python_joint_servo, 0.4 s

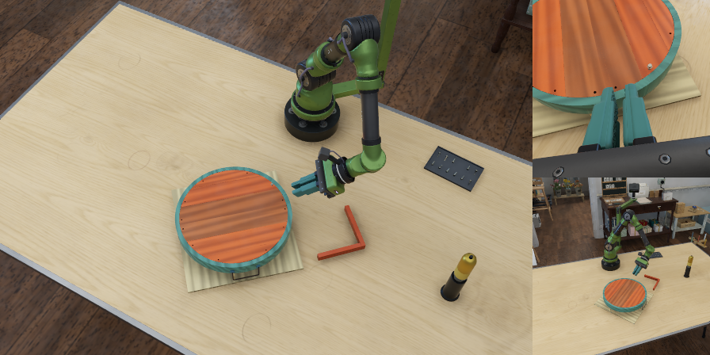R joints -17 26 -14 122 -73 79 -66, 301 -144 116, -21 -80 -57, -98 19 10, 11. Camera 1132 -463 1468, -54 15 -83, 28 96 -1
arm.servo_j([-0.299, 0.446, -0.247, 2.133, -1.280, 1.373, -1.145])
arm.gripper.move(0.011)

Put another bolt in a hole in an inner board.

arm.servo_j([-0.322, 0.469, -0.101, 1.955, -1.059, 1.426, -1.402])
